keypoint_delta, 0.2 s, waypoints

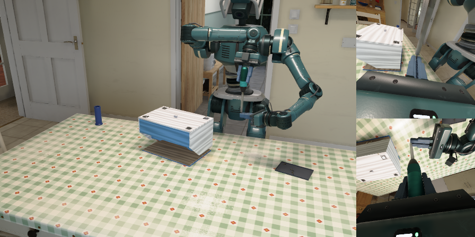R 294 366 1423, -23 90 -38, 85 0 -52, 34. L 306 538 1423, -70 15 70, 71 0 70, 2. Base. Camera 757, 0 36 93, 100 0 0

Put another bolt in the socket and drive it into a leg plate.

R500499500528500484472501518 L500497501502500503496500496 B500500500
